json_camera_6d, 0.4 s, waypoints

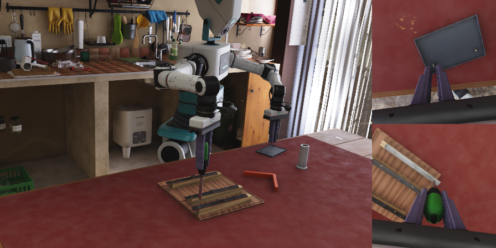R 54 130 1318, -5 96 29, -51 23 -83, 30. L 446 83 2071, -5 96 29, -81 13 -57, 12. Base. Camera 702, 5 -95 -29
{"right": {"position": [0.054, 0.130, 1.318], "rotation": [0.859, 0.188, -0.476, -0.510, 0.225, -0.830], "gripper": 0.030}, "left": {"position": [0.446, 0.083, 2.071], "rotation": [0.581, 0.267, -0.768, -0.812, 0.127, -0.570], "gripper": 0.012}, "base": [0.000, 0.000, 0.000]}

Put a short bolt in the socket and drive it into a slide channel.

{"right": {"position": [0.054, 0.145, 1.322], "rotation": [0.859, 0.188, -0.476, -0.509, 0.222, -0.832], "gripper": 0.020}, "left": {"position": [0.445, 0.091, 2.073], "rotation": [0.581, 0.266, -0.769, -0.812, 0.127, -0.569], "gripper": 0.013}, "base": [0.000, 0.000, 0.000]}
